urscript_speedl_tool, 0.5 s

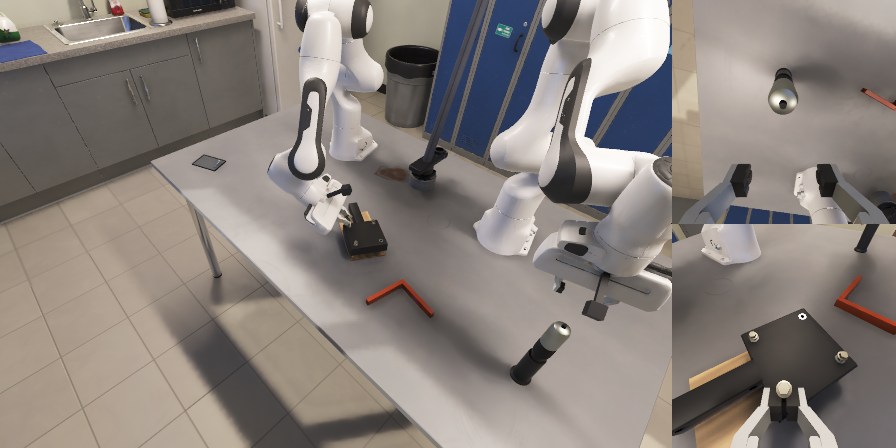R 47 753 807, 80 54 -26, -30 0 -95, 4. L 478 558 395, 0 100 0, -85 0 52, 56. Camera 841, 1 69 72, 100 -2 0

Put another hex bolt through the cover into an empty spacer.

speedl(in_tool([-0.003, -0.002, 0.000, 0.00, 0.00, 0.00]), a=5) # right
rq_move(255) # right
speedl(in_tool([0.000, 0.000, 0.000, 0.00, 0.00, 0.00]), a=5) # left
rq_move(76) # left
